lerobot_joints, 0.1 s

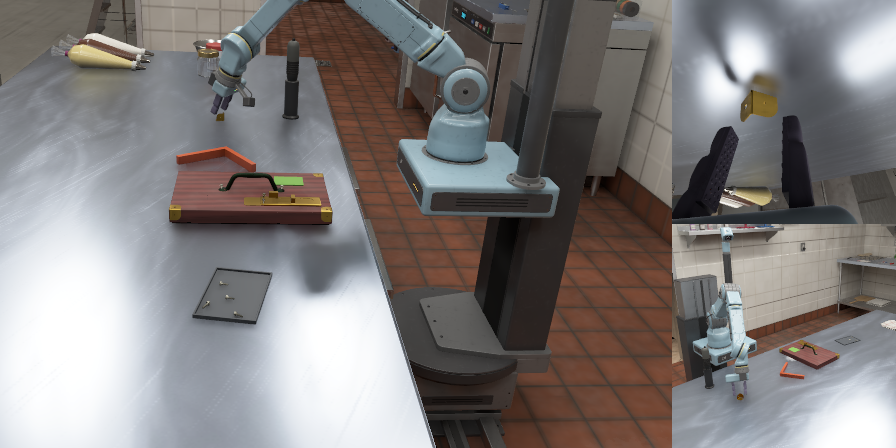R joints 14 49 -10 89 3 24 -2, 665 -236 36, 34 -20 -92, 51 86 0, 39. Torso joints 432. Base. Camera 582 1622 586, -13 -89 -43, -99 11 7
{"j1.pos": 13.9, "j2.pos": 48.6, "j3.pos": -10.0, "j4.pos": 89.1, "j5.pos": 3.1, "j6.pos": 23.7, "j7.pos": -2.4, "grip.pos": 54, "t1.pos": 432.2, "forward.pos": 0.0, "left.pos": 0.0, "turn_left.pos": 0.0}

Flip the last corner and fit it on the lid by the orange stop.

{"j1.pos": 13.3, "j2.pos": 48.1, "j3.pos": -10.4, "j4.pos": 91.2, "j5.pos": 4.2, "j6.pos": 18.8, "j7.pos": -0.9, "grip.pos": 54, "t1.pos": 432.2, "forward.pos": 0.0, "left.pos": 0.0, "turn_left.pos": 0.0}
